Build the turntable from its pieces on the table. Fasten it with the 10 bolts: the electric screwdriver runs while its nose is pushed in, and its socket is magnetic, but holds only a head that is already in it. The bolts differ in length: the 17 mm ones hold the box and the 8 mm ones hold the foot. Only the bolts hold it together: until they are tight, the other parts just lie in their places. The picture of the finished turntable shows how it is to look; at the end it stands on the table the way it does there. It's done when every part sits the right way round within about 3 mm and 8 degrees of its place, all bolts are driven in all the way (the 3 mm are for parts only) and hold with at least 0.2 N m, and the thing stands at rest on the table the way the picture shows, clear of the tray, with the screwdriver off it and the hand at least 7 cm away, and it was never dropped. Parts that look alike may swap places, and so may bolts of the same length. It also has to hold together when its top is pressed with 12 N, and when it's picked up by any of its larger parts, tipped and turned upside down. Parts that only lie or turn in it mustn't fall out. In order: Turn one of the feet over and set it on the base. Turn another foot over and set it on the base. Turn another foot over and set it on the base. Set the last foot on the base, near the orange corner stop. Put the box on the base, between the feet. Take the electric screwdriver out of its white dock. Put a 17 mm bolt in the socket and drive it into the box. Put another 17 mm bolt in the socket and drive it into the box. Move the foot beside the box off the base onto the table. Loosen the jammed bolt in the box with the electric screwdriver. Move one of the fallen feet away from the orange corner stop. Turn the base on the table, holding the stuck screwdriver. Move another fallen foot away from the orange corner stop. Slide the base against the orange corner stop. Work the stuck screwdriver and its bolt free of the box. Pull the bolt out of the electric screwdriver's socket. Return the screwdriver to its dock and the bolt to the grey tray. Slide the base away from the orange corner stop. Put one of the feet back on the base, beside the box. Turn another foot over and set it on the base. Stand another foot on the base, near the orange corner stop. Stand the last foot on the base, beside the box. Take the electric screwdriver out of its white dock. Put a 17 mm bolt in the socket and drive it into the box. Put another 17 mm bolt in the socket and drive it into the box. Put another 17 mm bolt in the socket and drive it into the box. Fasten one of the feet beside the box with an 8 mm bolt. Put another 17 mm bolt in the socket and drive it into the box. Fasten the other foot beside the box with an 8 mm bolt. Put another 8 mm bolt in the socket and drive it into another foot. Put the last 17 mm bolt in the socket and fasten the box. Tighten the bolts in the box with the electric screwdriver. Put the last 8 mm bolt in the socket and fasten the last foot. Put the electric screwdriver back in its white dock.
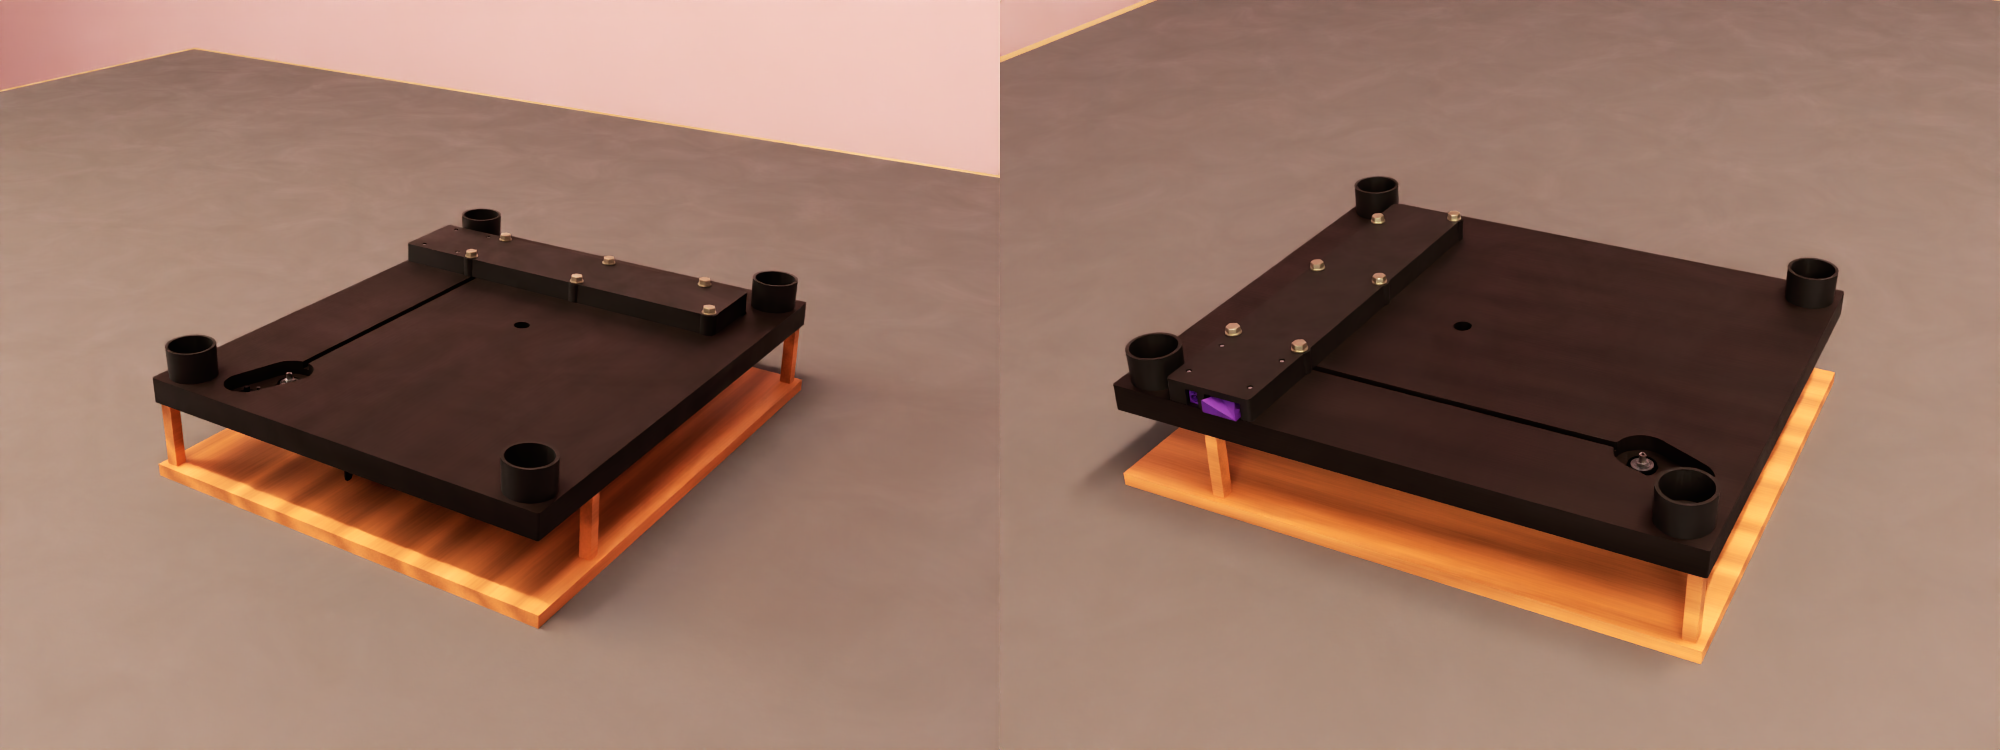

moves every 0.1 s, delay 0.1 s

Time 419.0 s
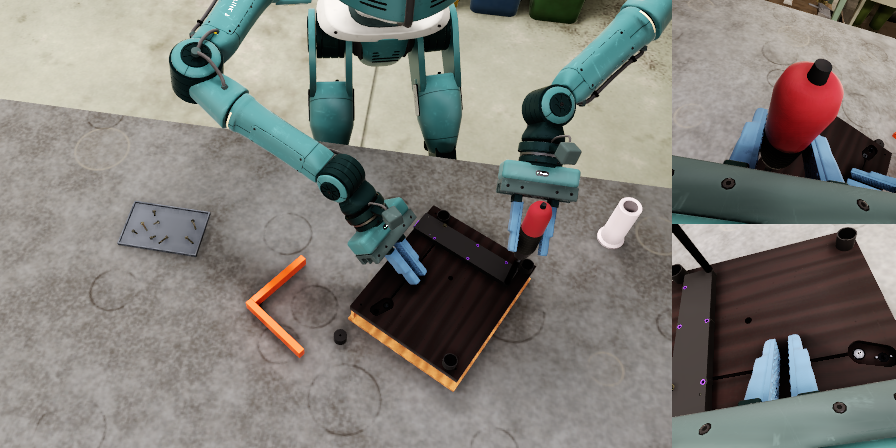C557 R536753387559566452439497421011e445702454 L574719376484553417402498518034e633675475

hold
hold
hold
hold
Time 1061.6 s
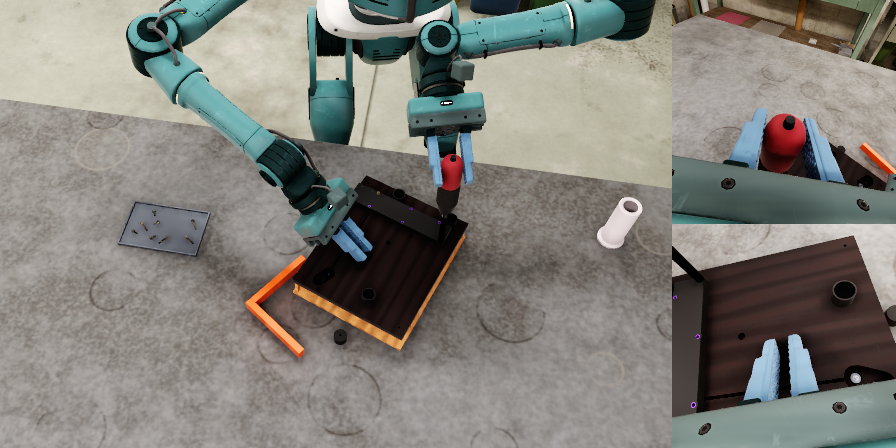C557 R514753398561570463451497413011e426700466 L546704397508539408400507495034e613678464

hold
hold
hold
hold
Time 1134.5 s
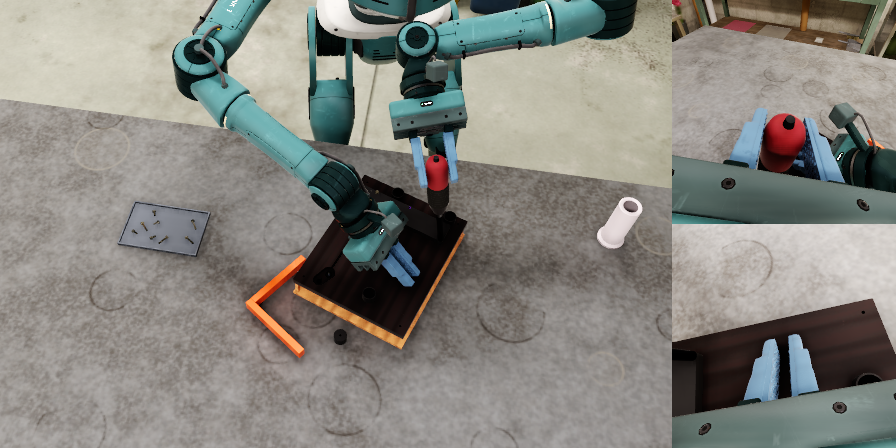C557 R534753386559572463449497414011e446701454 L541704398513538409402518494034e605676462

hold
hold
hold
L487504500
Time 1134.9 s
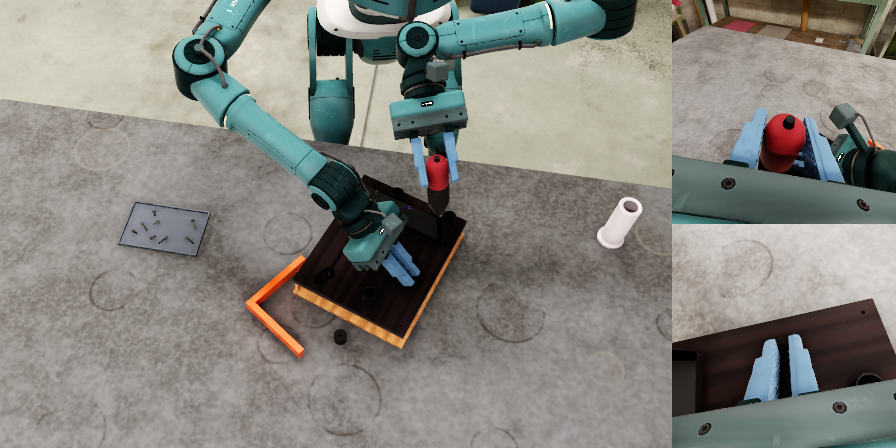C557 R534753386559572463449497414012e446701454 L541704398513538409402518494034e605676462

hold
L486504500502502499500
L485504501
L484505501503503499500
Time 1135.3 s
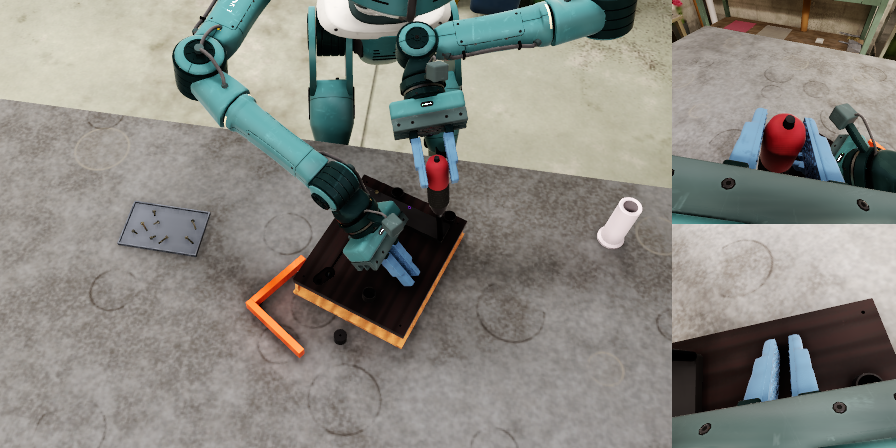C557 R534753386559572463449497414012e446701454 L541704398514538409402518493034e604676462

L485505500
L485505500
hold
R499518500 L486505501
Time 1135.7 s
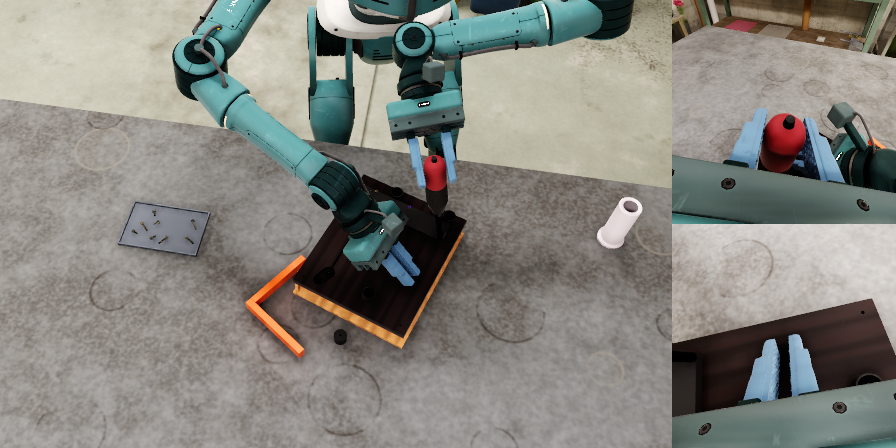C557 R534753387559572463449498414012e446701454 L540704398514539409402519493034e604676462

hold
hold
hold
hold
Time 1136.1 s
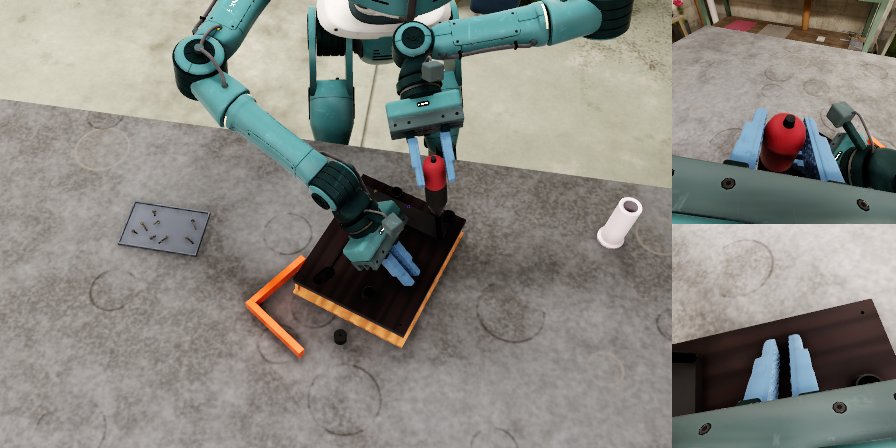C557 R534753387559572463449498414012e446701454 L540704398514539409402519493034e603676462

hold
L487505499502503499500
hold
hold
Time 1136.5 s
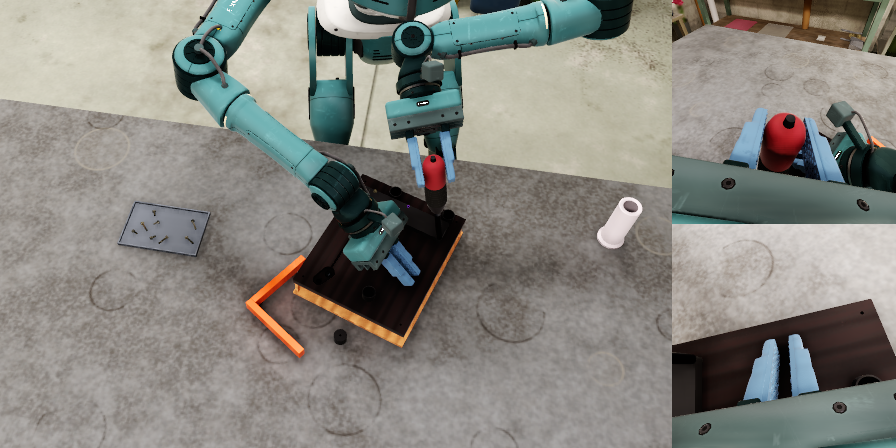C557 R534753387559572463449498414012e446701454 L540704398514539409402519493034e603676462

hold
L487506499
L488505499
hold
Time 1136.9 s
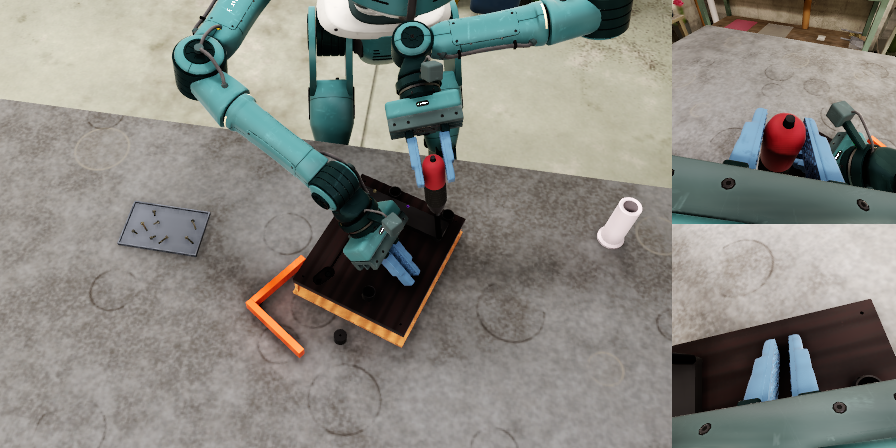C557 R534753387559572463449498414012e446701454 L540704398514539409402520493034e603676462

hold
hold
hold
hold
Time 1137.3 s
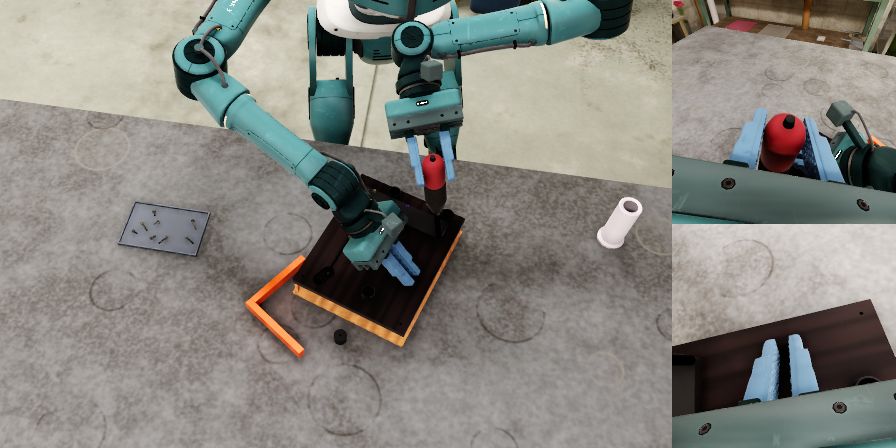C557 R534753387559572463449497414012e446701454 L540704398514539409402520493034e603676462

hold
L488506498
L488505498
hold
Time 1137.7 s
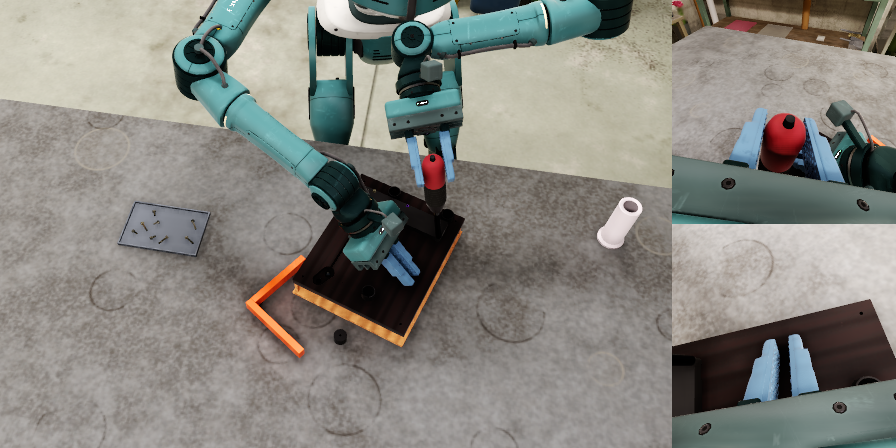C557 R534753387559572463449497414012e446701454 L540704398514539409402520494034e603676462

hold
hold
hold
hold
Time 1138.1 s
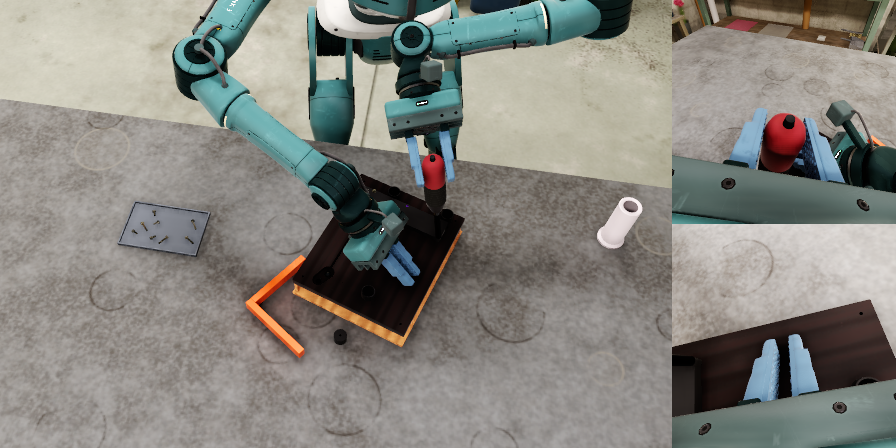C557 R534753387559572463449498414012e446701454 L540705398514539409402520494034e603676462

hold
hold
hold
hold
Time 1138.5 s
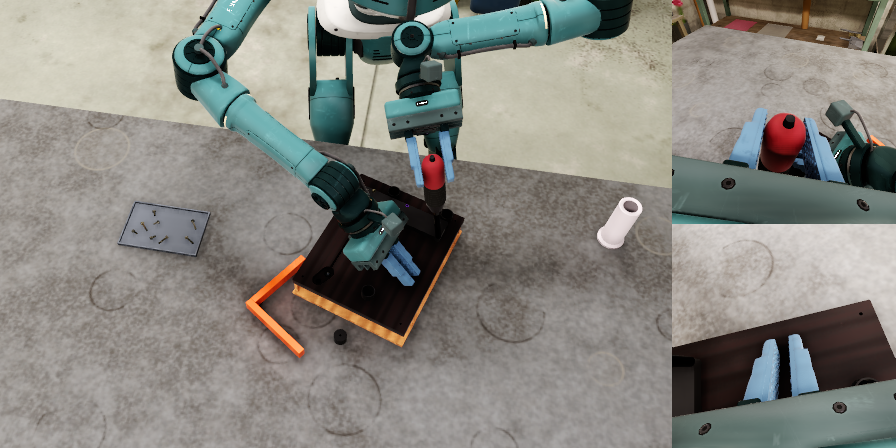C557 R534753387559572463449498414012e446701454 L540704398514539409402520493034e603676462

hold
hold
hold
hold
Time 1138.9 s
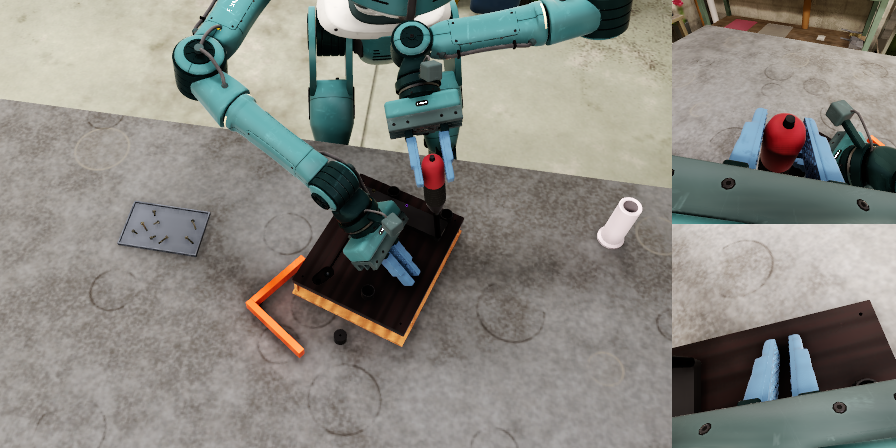C557 R534753387559572463449497414012e446701454 L540705398514539409402520494034e603676462

hold
L489505498
hold
hold
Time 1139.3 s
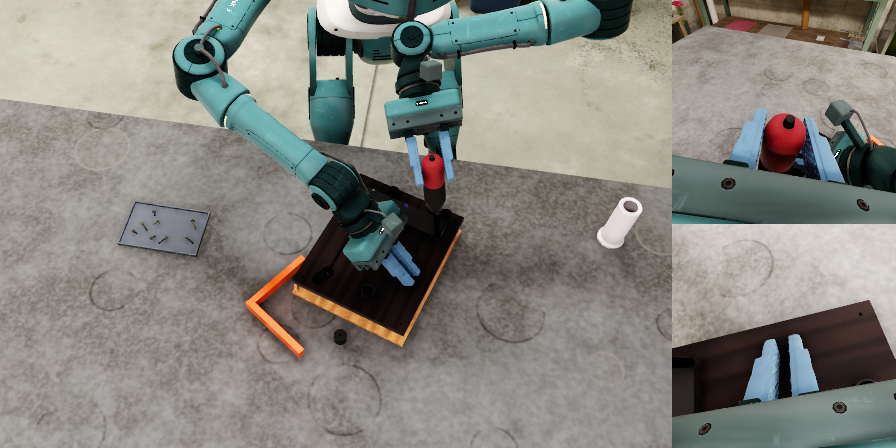C557 R534753387559572463449497414012e446701454 L540705398514539409402520494034e603676462

hold
hold
hold
hold
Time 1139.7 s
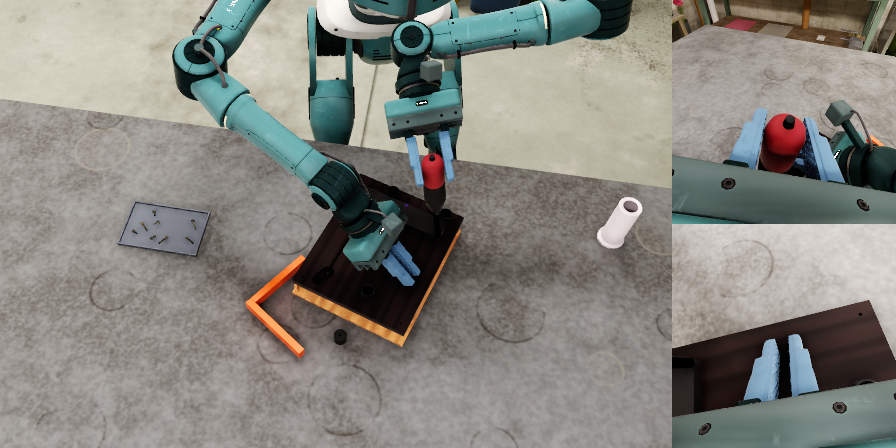C557 R534753387559572463449497414012e446701454 L539705398513539409402520494034e603676462

hold
hold
hold
hold
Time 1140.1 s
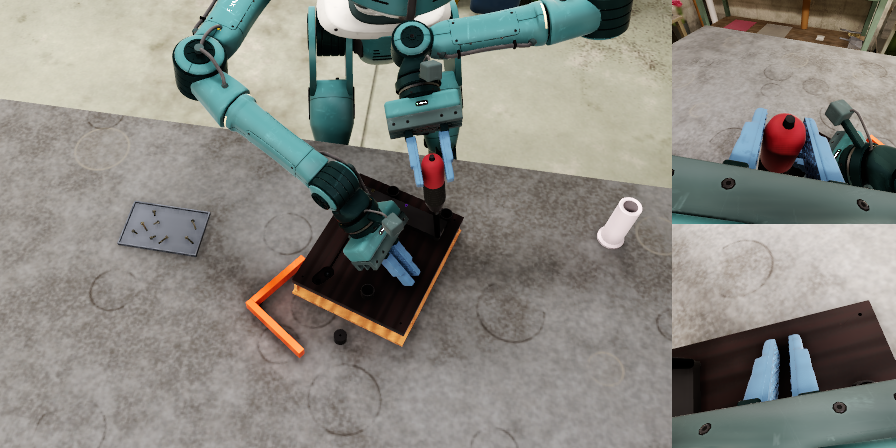C557 R534753387559572463449497414012e446701454 L540705398513539409402520494034e603676462

hold
hold
hold
hold
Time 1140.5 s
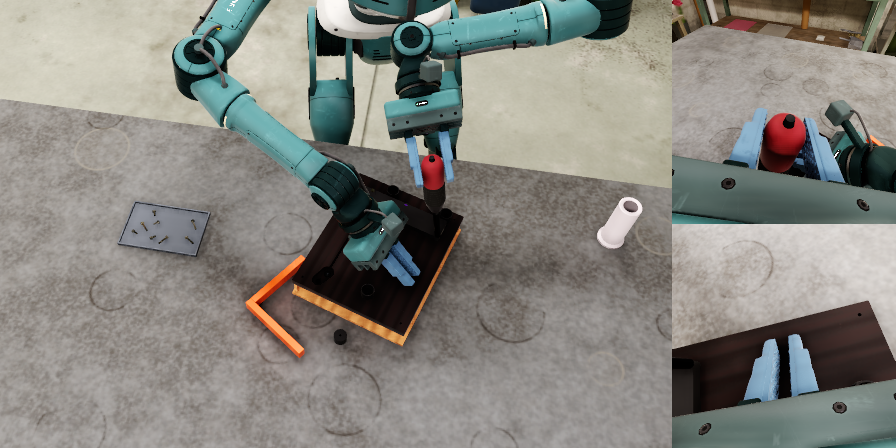C557 R534753386559572463449497414012e446701454 L540704398514539409402519494034e603676462

L488505498
L487506499
L486506499
L486506499503502499500
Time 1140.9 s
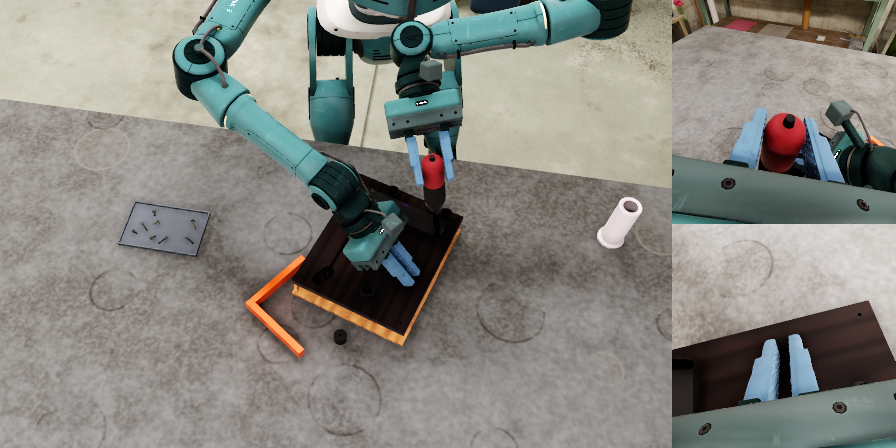C557 R534753386559572463449497414012e446701454 L539704399514539409402520494035e603676462

L486507498
L487506499
hold
hold
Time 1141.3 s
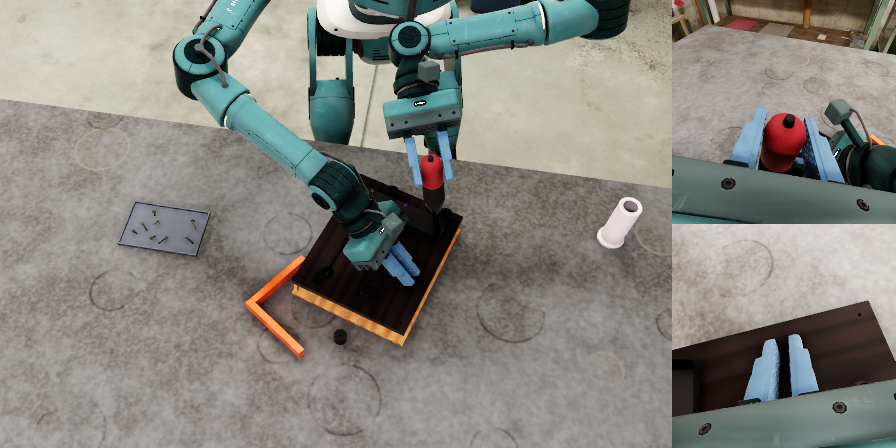C557 R534753386559572463449497414012e446701454 L539705399514539409402520493034e602676462

hold
L487507498
hold
L488505498
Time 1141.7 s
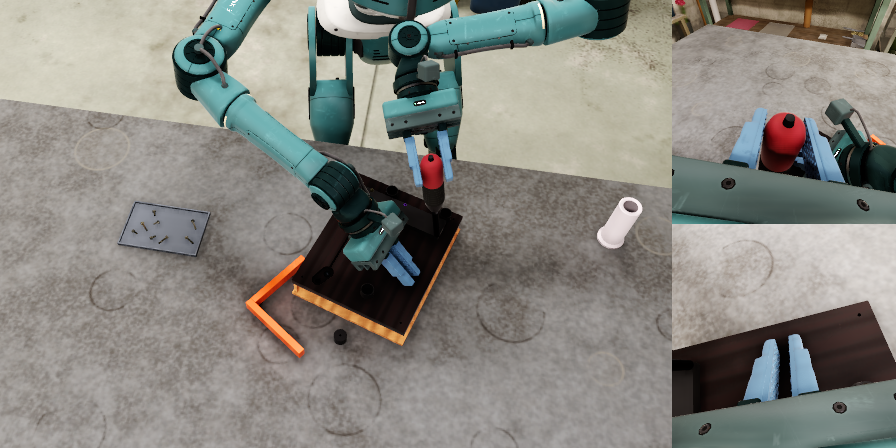C557 R534753387559572463449497414012e446701454 L539705399515540409402521493034e602676462

hold
hold
L487506498
hold
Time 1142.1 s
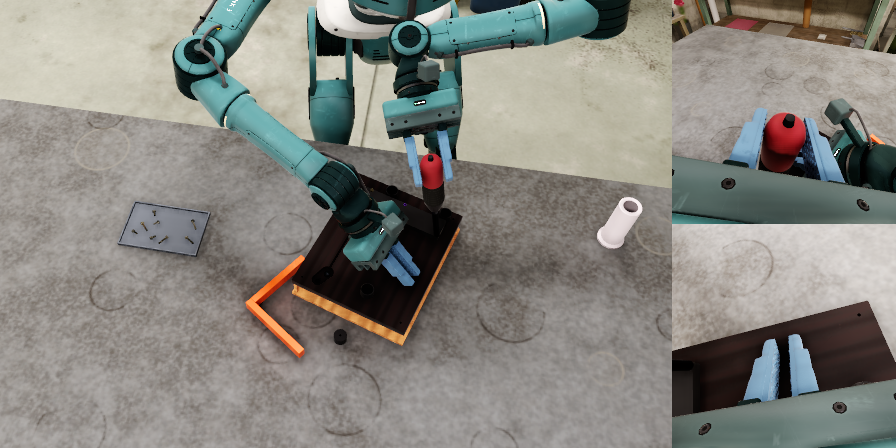C557 R534753387559572463449497414012e446701454 L539705399515540409402520493034e602676462

hold
hold
hold
hold
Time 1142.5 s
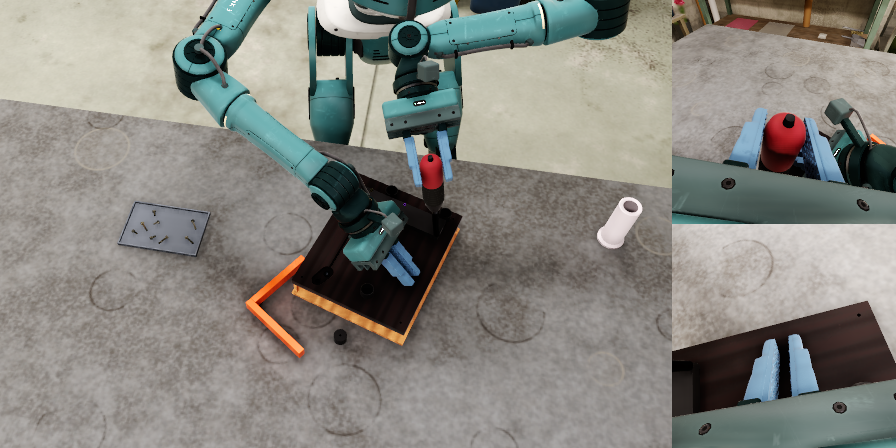C557 R534753387559572463449497414012e446701454 L539705399514540409402521494035e602676462

hold
hold
hold
hold
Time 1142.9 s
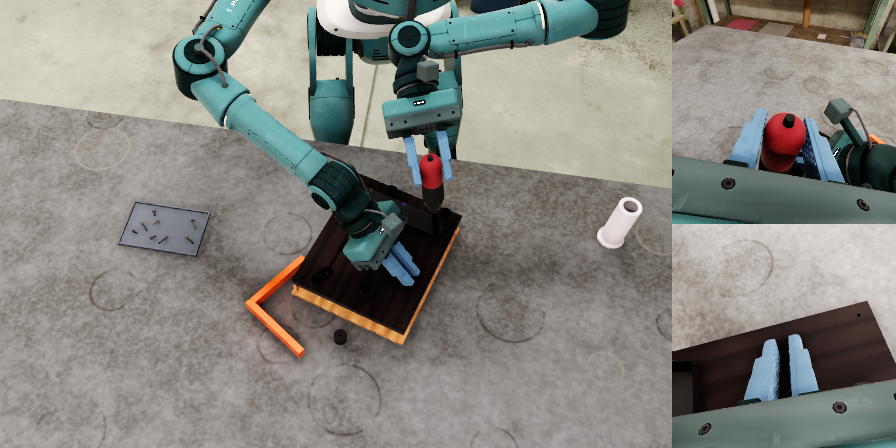C557 R534753387559572463449497414011e446701454 L539705399515540409402521493035e602676462

L486506499
R500518500 L485507498
L485506498503503500500
hold
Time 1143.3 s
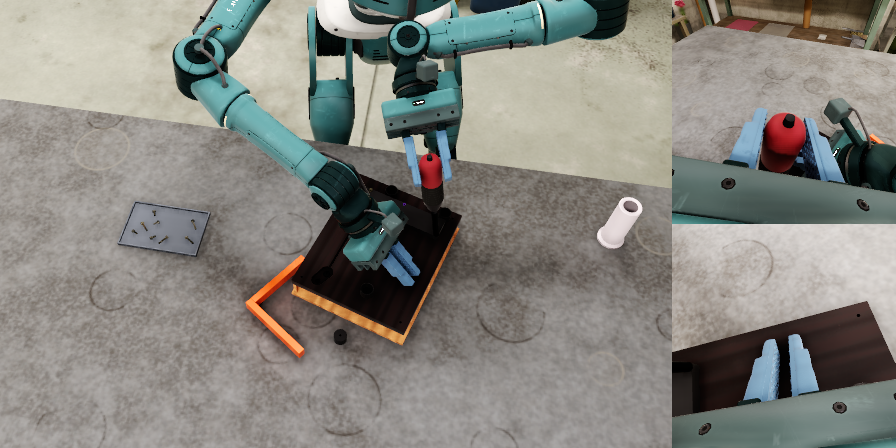C557 R534753386559572463449497414012e446701454 L539705399515540409402521493034e602676462

R499517500
hold
hold
R501517500 L488505497502502499500
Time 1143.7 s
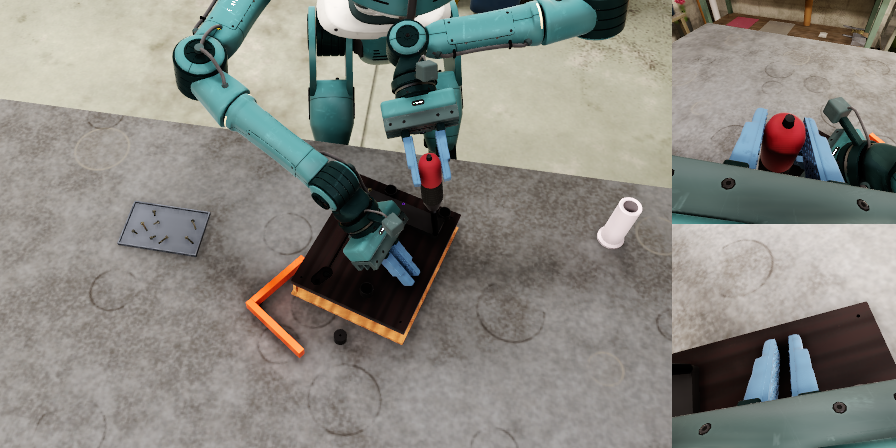C557 R533753386559572463449497414011e446701454 L538705399514541410402520494035e601676462

L490505497
hold
hold
hold
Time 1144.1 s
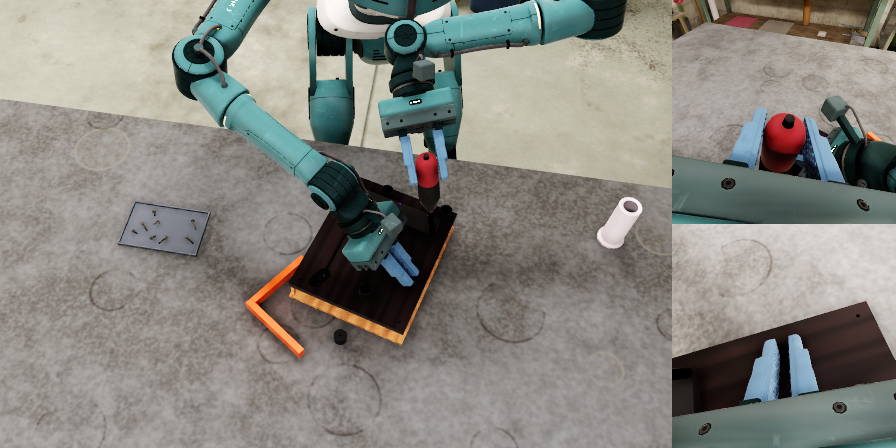C557 R533753386559572463449497414011e446701454 L537705399514541410402521494035e601676462

hold
hold
hold
hold
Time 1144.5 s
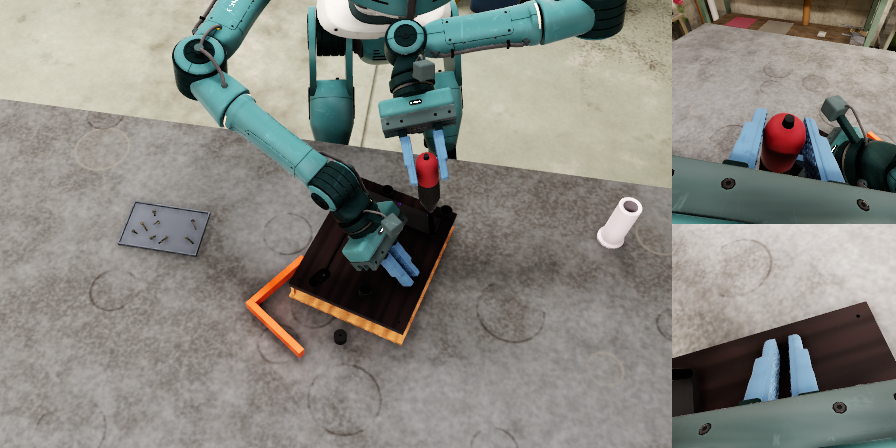C557 R533753386559572463449497414011e446701454 L537705399514541410402521494035e601676462

L490506497
hold
L489505498
L489505498
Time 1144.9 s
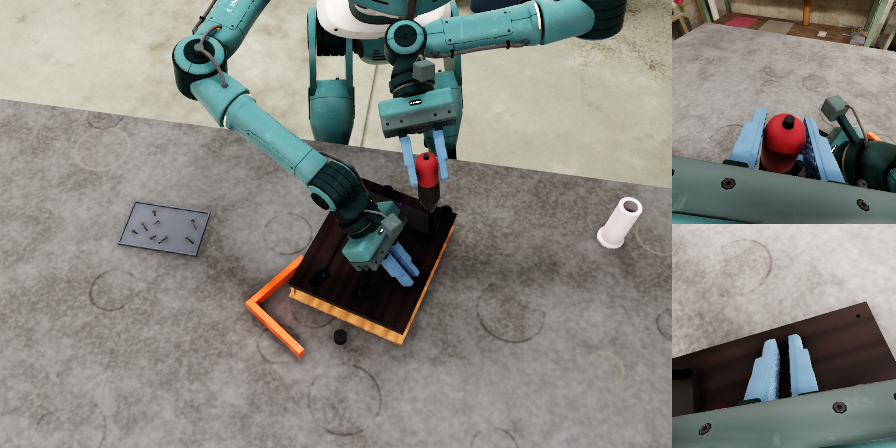C557 R533753386559572463449497414011e446701454 L537705399514541410402521494035e601676462

L488506498
L487505498
L487505498503502500500
hold
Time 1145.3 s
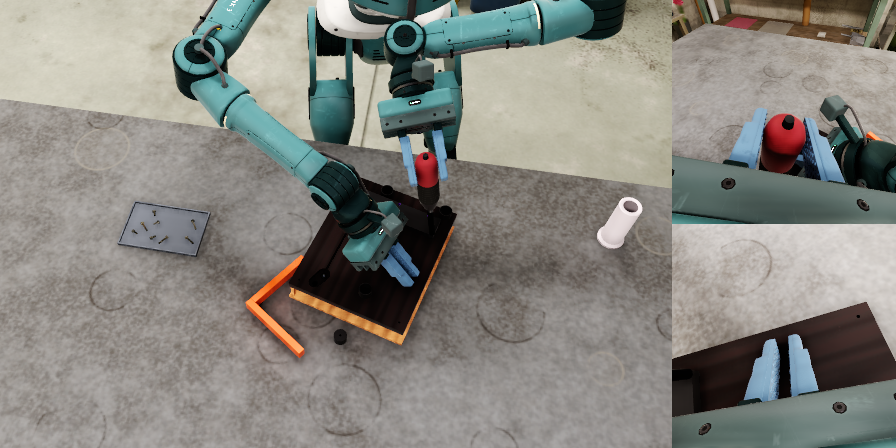C557 R533753386559572463449497414011e446701454 L537705399515541410402521493035e600676461

hold
hold
hold
hold
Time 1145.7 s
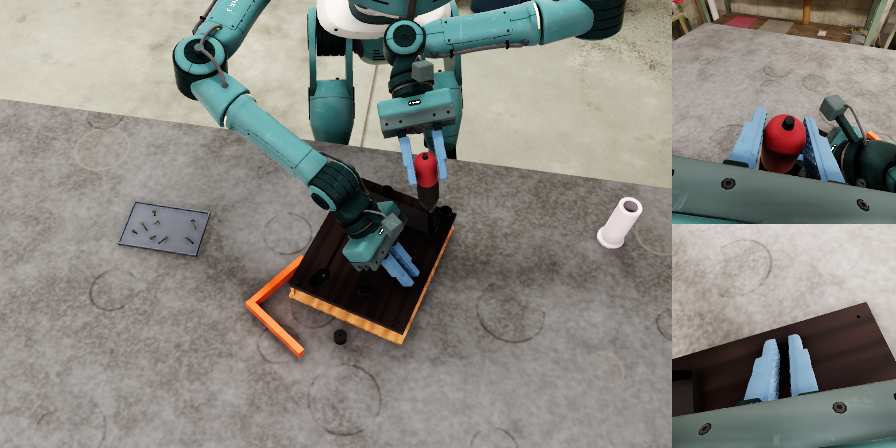C557 R533753386559572463449497414011e446701454 L537705399515541410403522494035e600676461

L488505499
hold
hold
L488505498502502500500
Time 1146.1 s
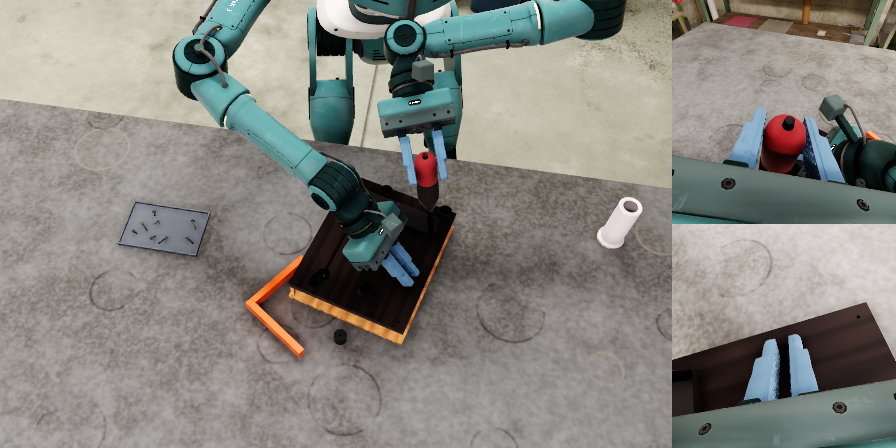C557 R533753386559572463449497414011e446701454 L537705399514541410402521494035e601676461

hold
hold
hold
L487505499502503500500
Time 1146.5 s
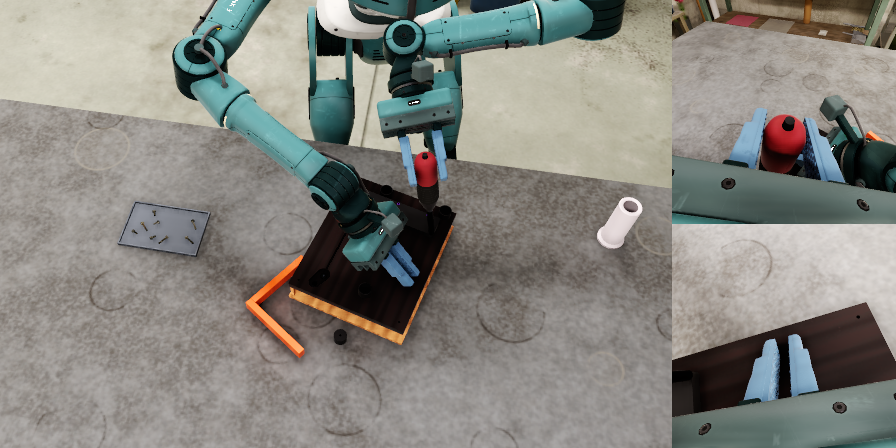C557 R533753386559572463449497414011e446701454 L537705399515541410402521494035e600676461

L487505499
L486505499503502500500
L486506499
hold
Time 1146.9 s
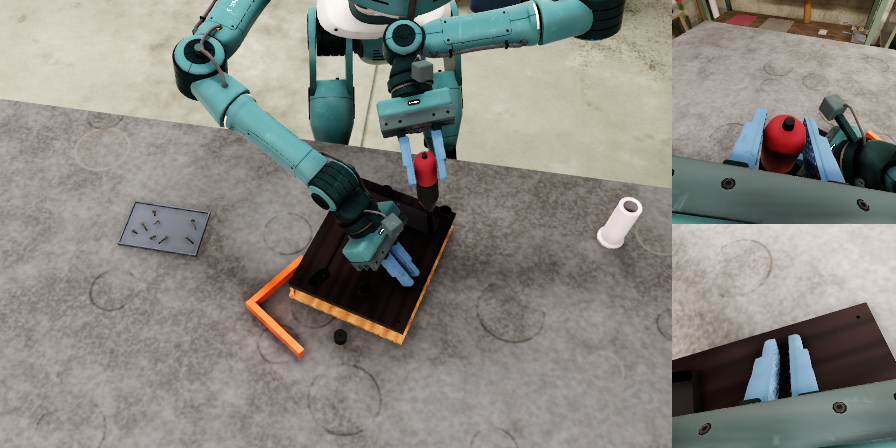C557 R533753386559572463449497414011e446701454 L537705399515542411402521493035e600676461

L486505499
L486506498
hold
L487505499
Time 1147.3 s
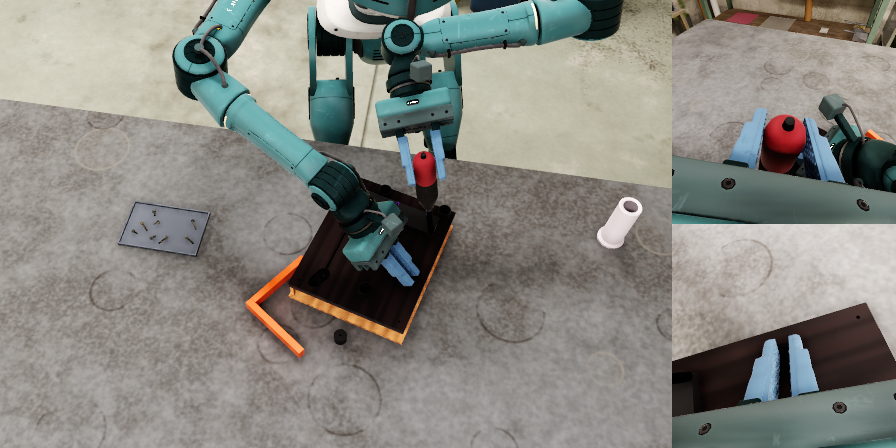C557 R533753386559572463449497414012e446701454 L537705399515542411403521493035e599676461

L487506499
L487505498
L486506499
L488505498
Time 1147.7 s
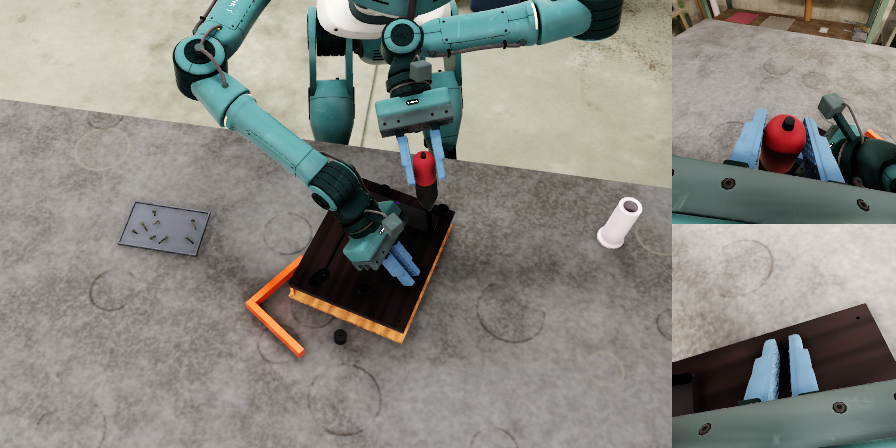C557 R534753387559572463449497414011e446701454 L537705399515542411402521494035e600676461

hold
hold
hold
hold
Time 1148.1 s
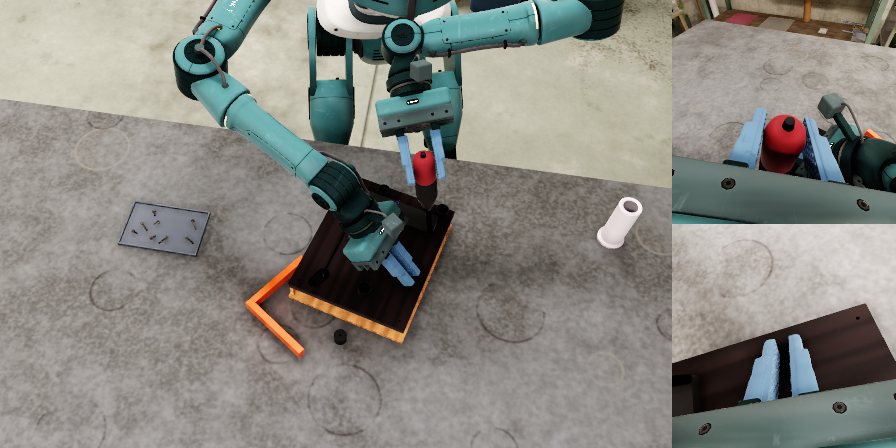C557 R534753386559572463449497414012e446701454 L537705399515542411402521494035e600676461

L486505498
hold
L485505498
hold
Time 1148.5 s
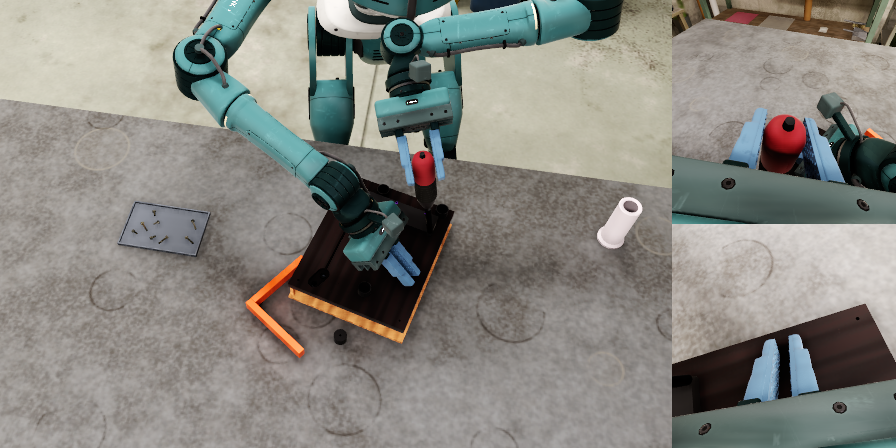C557 R534753386559572463449498414012e446701454 L536705399515543411402521494035e599676461

L486505498502503500500
hold
hold
hold
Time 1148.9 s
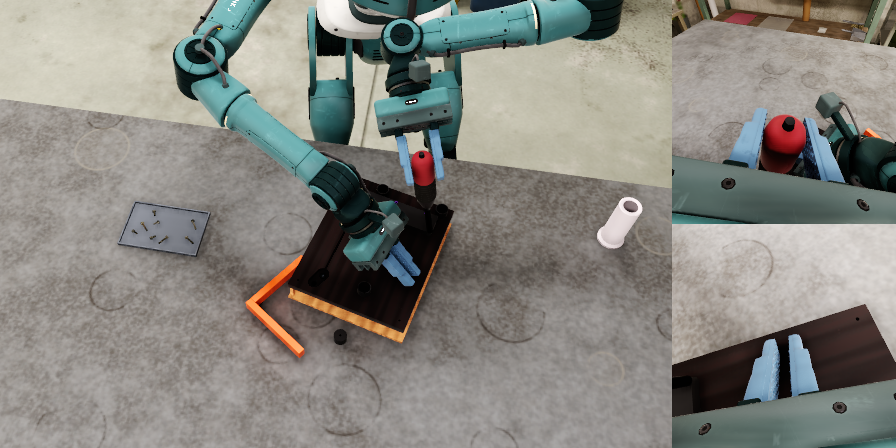C557 R534753386559572463449497414012e446701454 L536705399514542411402521494034e599676461

hold
hold
L486505498502502500500
hold
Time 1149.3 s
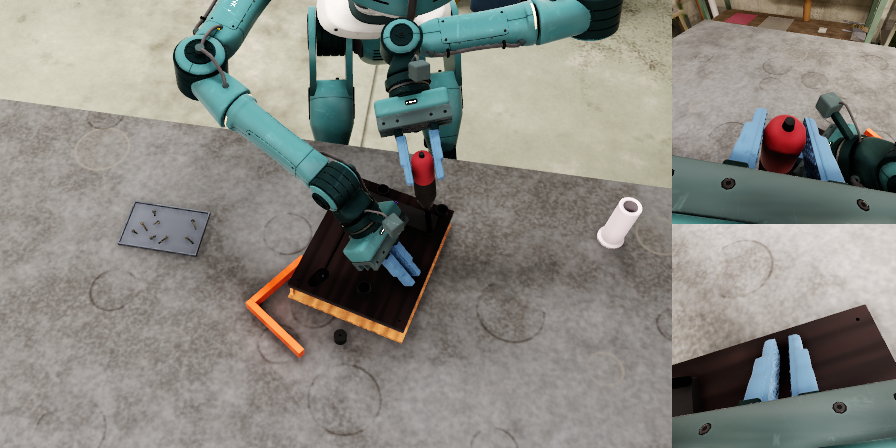C557 R534753386559572463449497414011e446701454 L536705399515543411402521494035e599676461

R499517500502500502500
hold
hold
hold
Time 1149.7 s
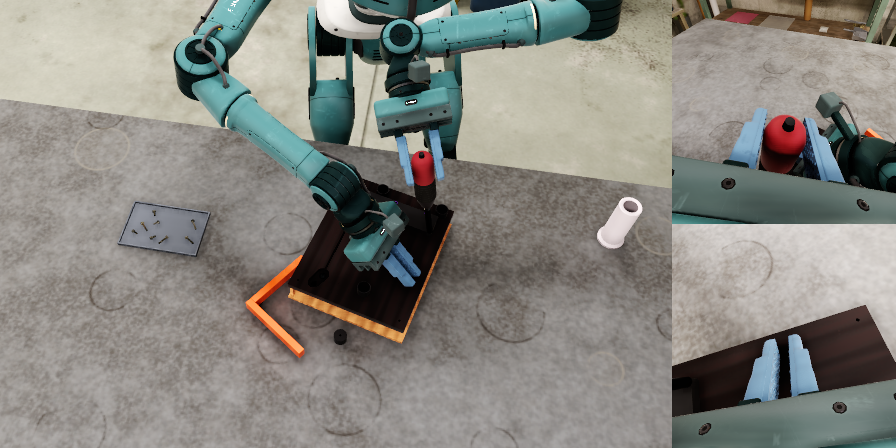C557 R534753386559572463449497414011e446701453 L536705399515543411403522494035e599676461

L486505499
L486506499
L485506500
R498517501 L484506499502503499500
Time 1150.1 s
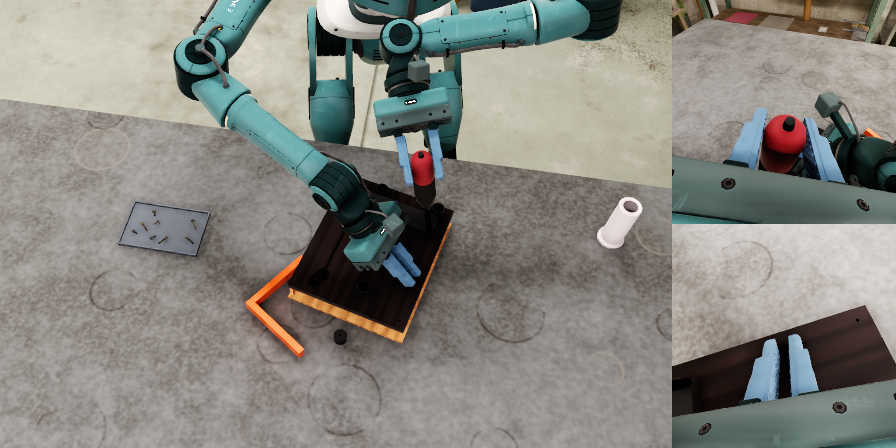C557 R534753386559572463449497414011e446701453 L536705399515542411403521493034e599676461

hold
hold
L485505500
L485505500
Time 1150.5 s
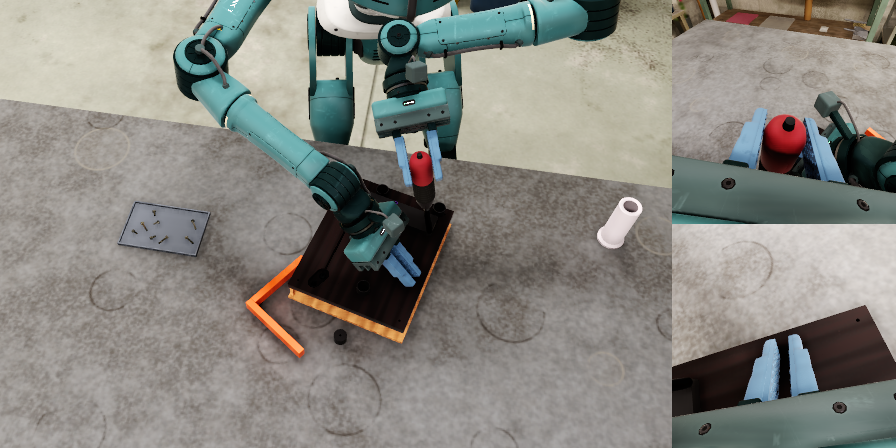C557 R534753386559572463449497414011e446701454 L535705399516543411403522494034e598676461

hold
hold
hold
hold
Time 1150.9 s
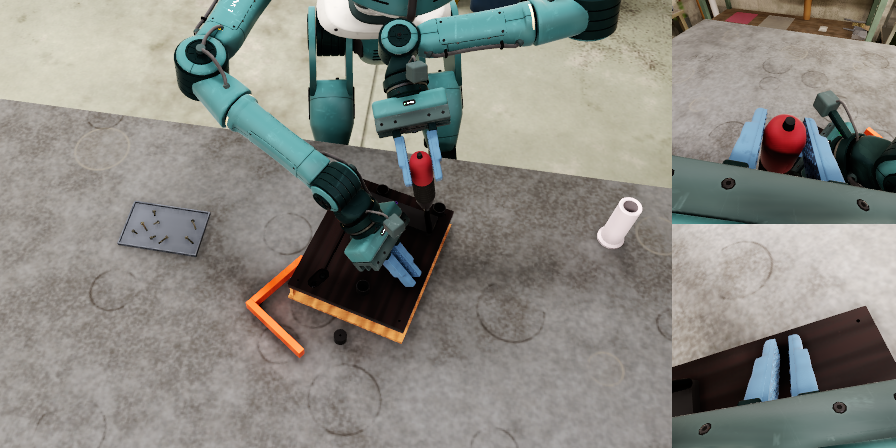C557 R534753386559572463449497414011e446701453 L536705399516543411403522494034e598676461

hold
hold
hold
hold
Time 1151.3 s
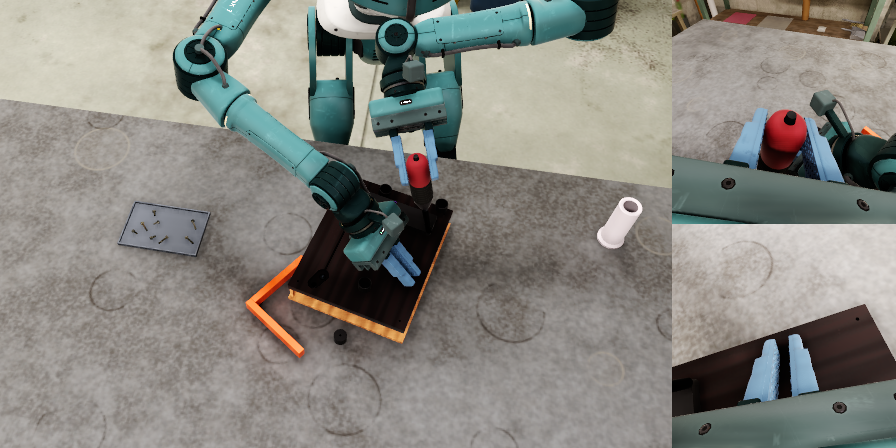C557 R534753386559572463449497414012e446701453 L534706400514543411403522495034e598676461

hold
hold
hold
hold
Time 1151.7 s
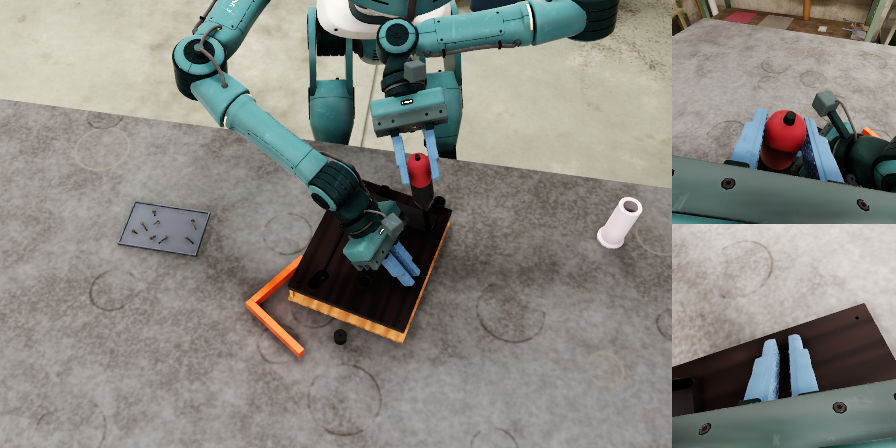C557 R534753386559572463449498414011e446701454 L534705400515543411403522494034e598676461

L489506497
hold
L487505498
L489505498
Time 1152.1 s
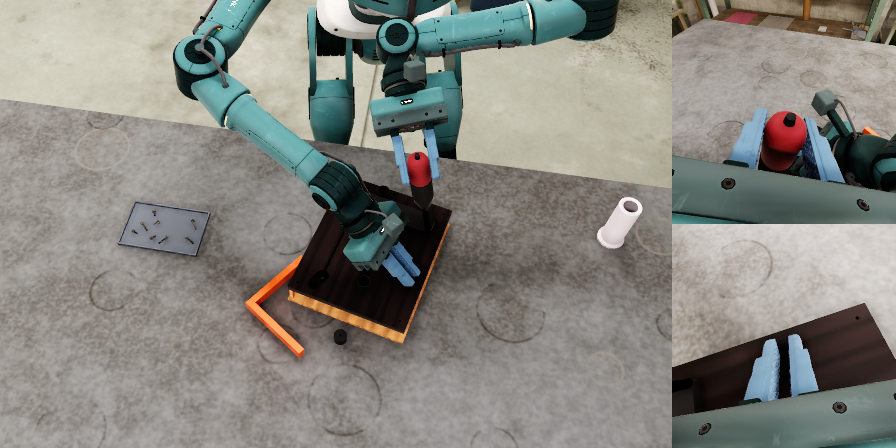C557 R534753386559572463449497414011e446701453 L535705400515543411403522494034e598676461

hold
hold
hold
hold
